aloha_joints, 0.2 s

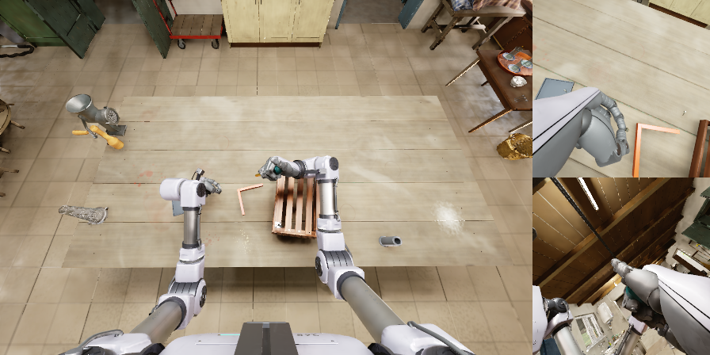R joints 16 -3 89 119 -99 1, 383 3 381, -79 58 17, 57 62 54, 0, tips 69 94 80, 21 32 67, 5 29 61, -10 28 58, -27 39 70. L joints 2 1 109 16 -92 61, 445 197 132, -8 -71 -70, -62 -51 60, 0, tips 16 -39 108, 21 -51 109, 5 -43 68, -12 -41 60, -27 -38 55. Torso joints 702. Base. Head 0 69. Camera 216 0 869, 36 0 -93, 0 -100 0
[0.027, 0.022, 1.901, 0.287, -1.602, 1.065, 0.00, 0.016, -0.039, 0.108, 0.021, -0.051, 0.109, 0.005, -0.043, 0.068, -0.012, -0.041, 0.060, -0.027, -0.038, 0.055, 0.271, -0.059, 1.557, 2.075, -1.731, 0.011, 0.00, 0.069, 0.094, 0.080, 0.021, 0.032, 0.067, 0.005, 0.029, 0.061, -0.010, 0.028, 0.058, -0.027, 0.039, 0.070, 0.702, 0.000, 0.000, 0.000, -0.001, 1.202]

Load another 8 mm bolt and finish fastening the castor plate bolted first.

[0.108, 0.036, 1.828, 0.498, -1.635, 0.894, 0.00, 0.017, -0.043, 0.106, 0.021, -0.048, 0.109, 0.005, -0.043, 0.068, -0.011, -0.041, 0.060, -0.027, -0.038, 0.055, 0.273, -0.059, 1.558, 2.073, -1.733, 0.008, 0.00, 0.064, 0.095, 0.080, 0.021, 0.034, 0.064, 0.005, 0.033, 0.058, -0.010, 0.030, 0.054, -0.027, 0.039, 0.068, 0.702, 0.000, 0.000, 0.000, -0.001, 1.201]
